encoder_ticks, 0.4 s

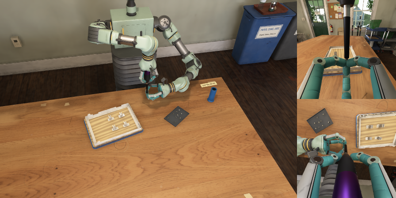R joints 117 7 -103 78 -96 107 -35, 505 12 285, -1 -2 -100, -37 -93 3, 24, tips 0 -21 144, 17 10 144, -17 10 144. L joints 38 35 -45 99 -73 50 -139, 506 9 154, 14 -99 -7, -85 -16 50, 0, tips 0 8 131, 7 -4 131, -6 -4 131. Torso joints 298. Base. Camera 1464 -190 1165, -67 15 -73, 20 98 2
3381,2123,874,2933,957,3267,1647,24,0,-21,144,17,10,144,-17,10,144,2483,2447,1540,3171,1216,2617,461,0,0,8,131,7,-4,131,-6,-4,131,298,0,0,2048

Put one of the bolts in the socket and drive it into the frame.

3377,2124,875,2940,955,3261,1655,10,2,2,131,-15,-11,117,9,-3,127,2483,2448,1540,3173,1217,2617,461,0,0,6,130,5,-3,129,-4,-2,129,299,0,0,2048
